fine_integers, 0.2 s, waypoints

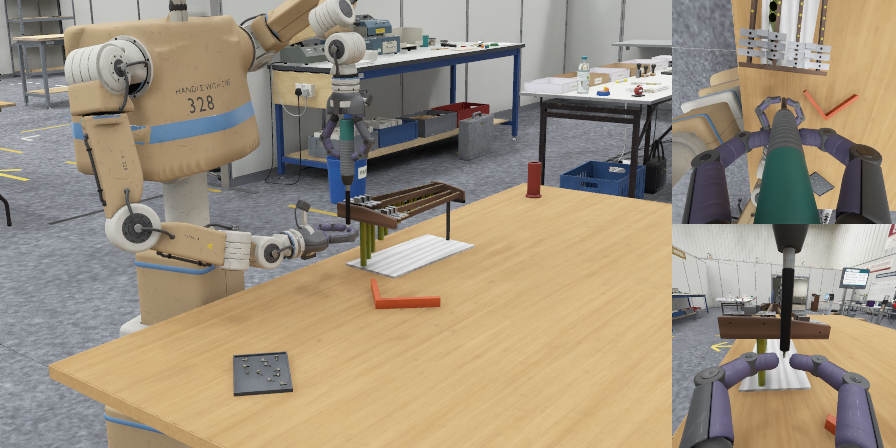R 353 103 120, 42 91 1, 91 -42 0, 10, tips 0 -13 130, 0 13 131. L 351 100 271, 0 -2 -100, 98 -20 0, 24, tips 0 21 130, 0 -19 130. Base. Camera 1088 -1554 640, -40 87 -27, 91 41 -3
35295,10282,12028,-15124,-9702,-15233,1009,0,-1341,12979,0,1328,13066,35128,9967,27095,24155,19812,-257,2362,0,2115,13013,0,-1907,13037,0,0,0

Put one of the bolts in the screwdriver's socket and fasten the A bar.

35292,10256,12032,-15123,-9701,-15234,1031,0,-1339,12959,0,1341,13059,35121,9919,28069,24160,19814,-252,890,0,836,12347,0,156,11820,0,6,5
